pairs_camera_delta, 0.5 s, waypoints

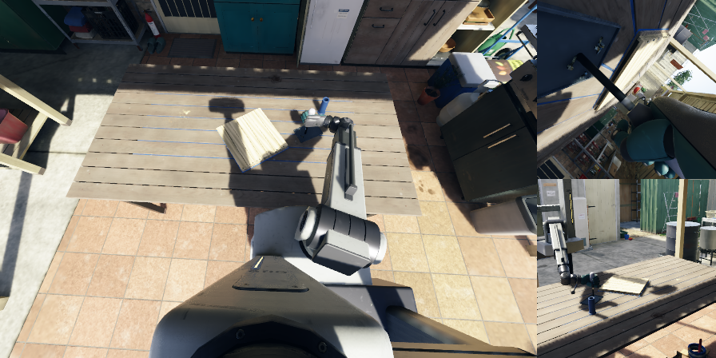R 187 -362 959, -42 -82 38, -89 46 1, 0, tips 35 65 102, 18 32 74, 5 29 74, -8 26 68, -20 27 68. Base. Camera 884, 0 -36 -93

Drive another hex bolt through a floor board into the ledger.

position x=+5 y=+1 z=+1 rotation rx=+0.2 ry=+0.1 rz=-0.1 thumb thumb_x=-2 thumb_y=+2 thumb_z=-2 index index_x=+1 index_y=+0 index_z=+0 middle middle_x=+0 middle_y=+0 middle_z=+0 ring ring_x=-1 ring_y=+1 ring_z=-12 little little_x=+2 little_y=+1 little_z=-20 | base forward=+0 left=+0 turn_left=+0.0
